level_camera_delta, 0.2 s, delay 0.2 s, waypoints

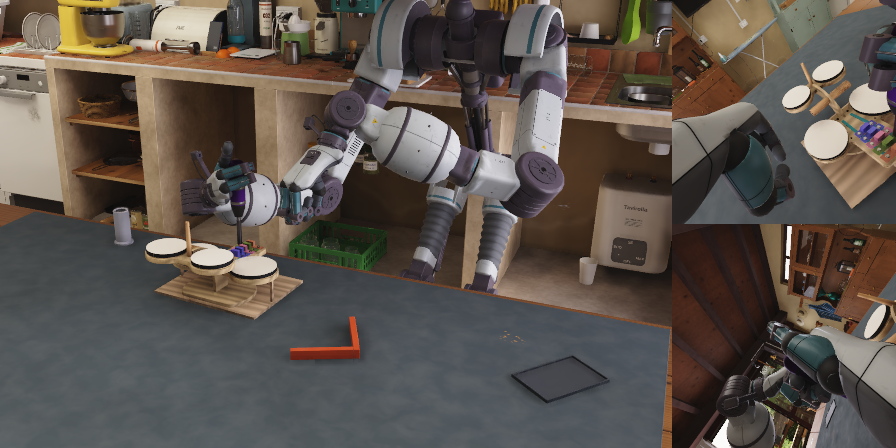R -155 522 1679, 93 -37 -8, -15 -17 -97, 0, tips 89 115 98, 31 47 96, 7 38 77. L -68 611 1554, 0 100 0, 62 0 79, 0, tips 24 -44 134, 27 -72 135, 9 -54 93. Base. Camera 1547, 0 37 93, 100 0 0

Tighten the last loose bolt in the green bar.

R498507498501501499500t494503501i500501495m501503495 L499501499499501500500t500500499i500501500m500500500 B500500500
